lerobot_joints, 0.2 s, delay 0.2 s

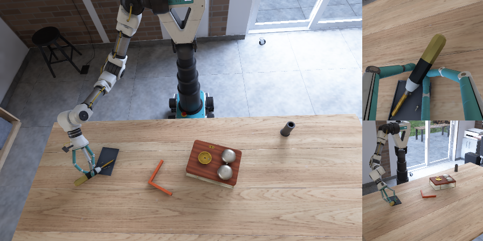R joints 14 29 11 87 49 -63 114, 671 -480 806, 70 21 -68, -36 -72 -59, 19, tips 0 -23 198, 3 12 195, -4 12 195. Torso joints 396. Base. Camera 951 65 1808, -49 -9 -86, -2 100 -9
{"j1.pos": 13.7, "j2.pos": 29.3, "j3.pos": 10.5, "j4.pos": 87.1, "j5.pos": 48.7, "j6.pos": -63.1, "j7.pos": 113.7, "grip.pos": 11, "thumb_x.pos": 0.0, "thumb_y.pos": -22.8, "thumb_z.pos": 198.3, "index_x.pos": 3.4, "index_y.pos": 11.9, "index_z.pos": 195.1, "middle_x.pos": -3.9, "middle_y.pos": 11.6, "middle_z.pos": 194.6, "t1.pos": 396.4, "forward.pos": 0.0, "left.pos": 0.0, "turn_left.pos": 0.0}

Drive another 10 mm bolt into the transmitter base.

{"j1.pos": 13.6, "j2.pos": 31.0, "j3.pos": 9.5, "j4.pos": 86.5, "j5.pos": 54.6, "j6.pos": -63.5, "j7.pos": 107.6, "grip.pos": 11, "thumb_x.pos": -1.0, "thumb_y.pos": 9.7, "thumb_z.pos": 186.4, "index_x.pos": -16.6, "index_y.pos": -10.2, "index_z.pos": 182.1, "middle_x.pos": 17.1, "middle_y.pos": -9.4, "middle_z.pos": 181.7, "t1.pos": 397.2, "forward.pos": 0.1, "left.pos": -0.1, "turn_left.pos": 0.0}
